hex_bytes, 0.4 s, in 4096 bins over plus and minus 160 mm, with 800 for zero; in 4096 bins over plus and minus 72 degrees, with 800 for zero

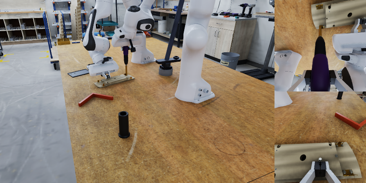R -196 471 1197, 45 54 -71, -85 0 -53, 2. L -77 308 1289, -21 88 42, -89 0 -45, 34. Camera 509, 0 44 90, 100 0 0

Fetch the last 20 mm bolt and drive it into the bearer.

800800800800800800FED7FD802802800800800FF9
